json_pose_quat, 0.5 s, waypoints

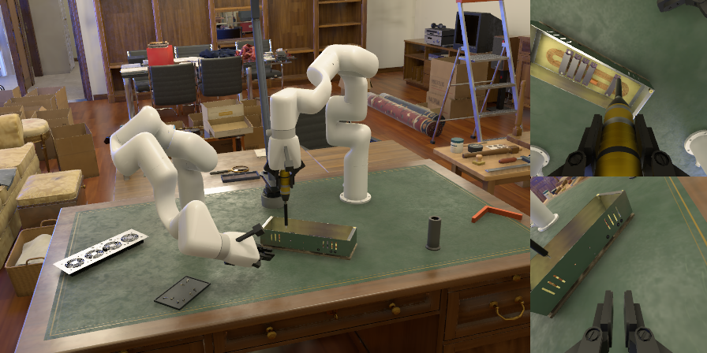R 516 -159 75, -25 87 -44, 91 5 -41, 11. L 377 -50 250, 0 0 -100, -11 -99 0, 33. Camera 1867 -446 856, -91 20 -36, 23 97 -5
{"right": {"position": [0.516, -0.159, 0.075], "rotation": [0.486, -0.654, -0.539, -0.212], "gripper": 0.011}, "left": {"position": [0.377, -0.050, 0.250], "rotation": [0.001, 0.998, -0.056, -0.001], "gripper": 0.033}}

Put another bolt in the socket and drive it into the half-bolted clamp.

{"right": {"position": [0.511, -0.220, 0.075], "rotation": [0.417, -0.874, -0.249, -0.011]}, "left": {"position": [0.361, -0.048, 0.204], "rotation": [0.001, 0.998, -0.062, -0.003], "gripper": 0.000}}
